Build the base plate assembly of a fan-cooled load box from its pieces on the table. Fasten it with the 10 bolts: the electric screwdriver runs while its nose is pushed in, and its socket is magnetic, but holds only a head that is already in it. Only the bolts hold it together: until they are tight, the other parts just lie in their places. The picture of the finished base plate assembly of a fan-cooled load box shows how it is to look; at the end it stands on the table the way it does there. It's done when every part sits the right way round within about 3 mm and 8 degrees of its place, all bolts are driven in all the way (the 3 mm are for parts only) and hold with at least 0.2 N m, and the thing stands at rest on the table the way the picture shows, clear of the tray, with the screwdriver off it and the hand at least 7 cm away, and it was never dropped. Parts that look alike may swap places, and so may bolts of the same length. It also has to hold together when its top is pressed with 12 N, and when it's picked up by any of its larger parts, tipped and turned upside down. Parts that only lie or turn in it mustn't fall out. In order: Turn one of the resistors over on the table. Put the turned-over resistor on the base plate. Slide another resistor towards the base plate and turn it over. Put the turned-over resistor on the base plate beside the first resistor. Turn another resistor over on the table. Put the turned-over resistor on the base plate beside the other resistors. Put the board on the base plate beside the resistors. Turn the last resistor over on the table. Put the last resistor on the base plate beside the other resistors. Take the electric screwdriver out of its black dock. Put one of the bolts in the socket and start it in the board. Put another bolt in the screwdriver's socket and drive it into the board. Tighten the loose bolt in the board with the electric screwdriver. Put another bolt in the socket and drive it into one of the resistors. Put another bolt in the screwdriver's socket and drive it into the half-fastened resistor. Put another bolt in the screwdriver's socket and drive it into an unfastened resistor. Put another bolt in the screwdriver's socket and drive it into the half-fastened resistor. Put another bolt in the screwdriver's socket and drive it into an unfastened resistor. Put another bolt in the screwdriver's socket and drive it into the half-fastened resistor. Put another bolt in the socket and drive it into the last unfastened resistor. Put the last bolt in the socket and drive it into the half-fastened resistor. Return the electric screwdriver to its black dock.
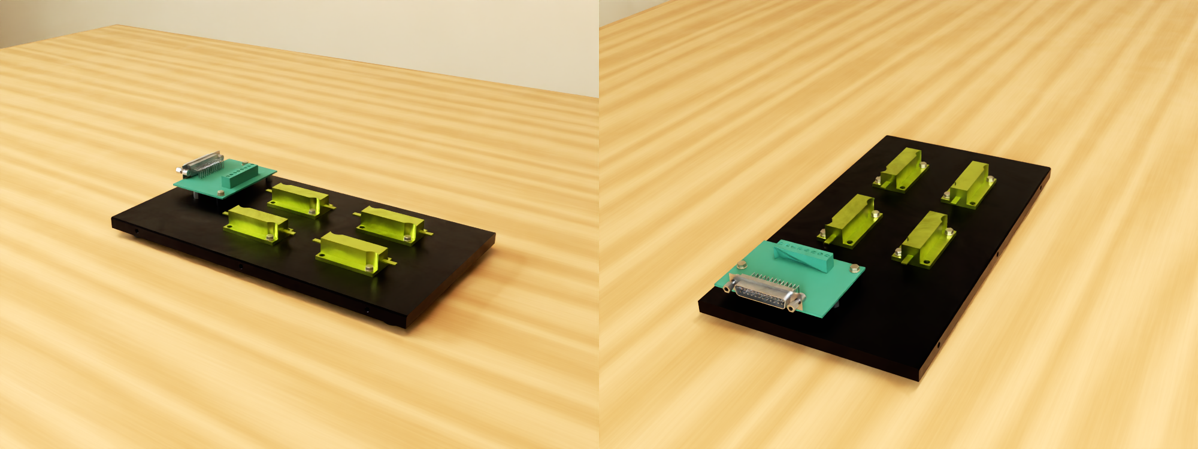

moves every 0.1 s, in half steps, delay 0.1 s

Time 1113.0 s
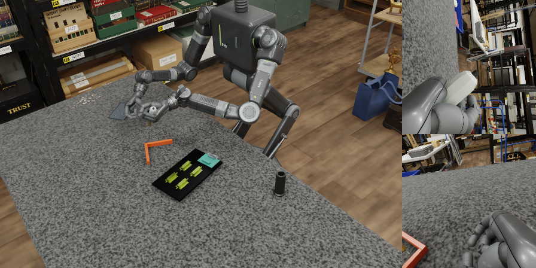C538 R412769631532570436410500456001t517535607i518560608m506543574r490540566l479539560e468760730 L425726588404472491504458591000t535435602i520459565m505461565r490465561l478467558e542745599

R550488396503476518500e457474459 L577476418472478480500
R546490399503478518500e454468457 L574480423473478482500
R546492399501478518500e453462451 L572484423473480482500r499492494
R548494399499478518500e453456449 L568490424472480480500i501494493
R549496403499476518500 L564496424472480480500
